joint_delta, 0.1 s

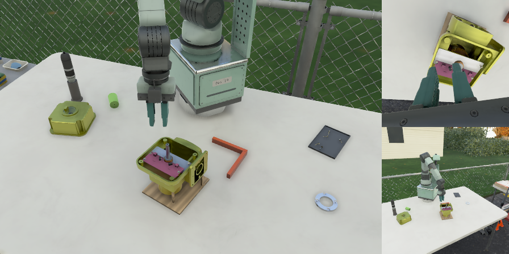R joints -19 31 36 117 -31 32 13, 296 306 229, 6 12 -99, -88 47 0, 25. Camera 514 995 810, -32 -69 -65, -91 42 0

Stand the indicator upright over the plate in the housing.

R503480466520517483561504
